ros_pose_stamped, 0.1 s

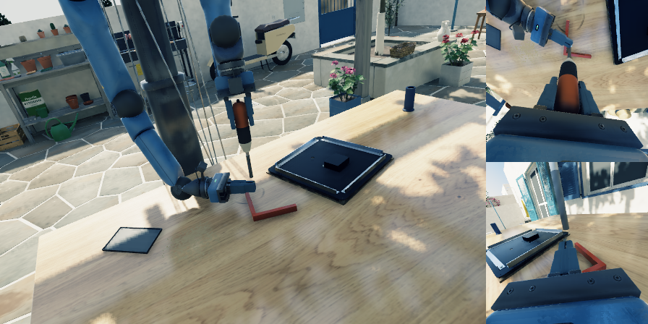R 497 37 834, 63 77 0, 77 -63 0, 2. L 512 37 1046, 22 -9 -97, 38 93 0, 38. Base. Camera 1183 -272 1342, -80 35 -49, 47 87 -16
right_pose: {position: {x: 0.4968, y: 0.0374, z: 0.8341}, orientation: {x: -0.638, y: -0.301, z: -0.640, w: 0.304}}
right_gripper: {position: 0.0018}
left_pose: {position: {x: 0.5124, y: 0.0368, z: 1.0461}, orientation: {x: 0.192, y: 0.974, z: -0.023, w: 0.119}}
left_gripper: {position: 0.0376}
base: {forward: 0.0000, left: 0.0000, turn_left: 0.000}

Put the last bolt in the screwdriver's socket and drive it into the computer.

right_pose: {position: {x: 0.4961, y: 0.0376, z: 0.8342}, orientation: {x: -0.638, y: -0.301, z: -0.640, w: 0.303}}
right_gripper: {position: 0.0031}
left_pose: {position: {x: 0.5121, y: 0.0371, z: 1.0476}, orientation: {x: 0.192, y: 0.974, z: -0.023, w: 0.119}}
left_gripper: {position: 0.0294}
base: {forward: 0.0000, left: 0.0001, turn_left: 0.000}
